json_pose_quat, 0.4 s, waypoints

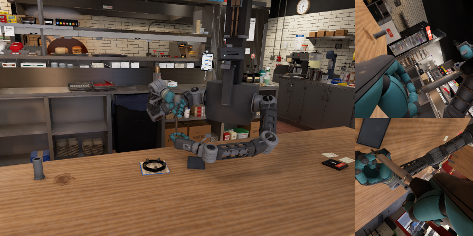R 611 -80 306, 73 62 -27, -68 63 -38, 0, tips 37 65 102, 20 36 71, 6 37 70, -9 33 65. L 561 -126 179, -62 -76 20, -77 63 0, 0, tips 18 -40 106, 19 -54 107, 7 -45 63, -10 -43 56. Base. Camera 1716 474 623, -86 -44 -27, -46 88 3
{"right": {"position": [0.611, -0.080, 0.306], "rotation": [0.596, -0.421, 0.678, 0.088], "gripper": 0.000, "thumb": [0.037, 0.065, 0.102], "index": [0.020, 0.036, 0.071], "middle": [0.006, 0.037, 0.070], "ring": [-0.009, 0.033, 0.065]}, "left": {"position": [0.561, -0.126, 0.179], "rotation": [0.699, 0.274, -0.572, 0.330], "gripper": 0.000, "thumb": [0.018, -0.040, 0.106], "index": [0.019, -0.054, 0.107], "middle": [0.007, -0.045, 0.063], "ring": [-0.010, -0.043, 0.056]}, "base": [0.000, 0.000, 0.000]}

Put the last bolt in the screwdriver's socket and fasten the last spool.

{"right": {"position": [0.604, -0.071, 0.306], "rotation": [0.583, -0.483, 0.639, 0.140], "thumb": [0.034, 0.073, 0.098], "index": [0.022, 0.045, 0.055], "middle": [0.007, 0.043, 0.051], "ring": [-0.010, 0.042, 0.046]}, "left": {"thumb": [0.019, -0.055, 0.098], "index": [0.023, -0.036, 0.092]}}
